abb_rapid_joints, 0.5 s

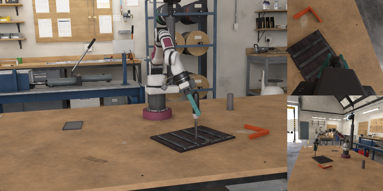R joints 5 47 69 9 70 -108, 539 51 151, 15 39 -91, 94 -34 0, 27. Camera 1698 -378 447, -97 17 -18, 18 98 -3
MoveAbsJ [5.1,47.5,69.2,8.7,70.0,-108.1], vmax, fine, tool0;
g_MoveTo 27.1;

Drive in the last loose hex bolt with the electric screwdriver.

MoveAbsJ [5.1,48.2,70.7,10.3,67.1,-107.3], vmax, fine, tool0;
g_MoveTo 0.5;
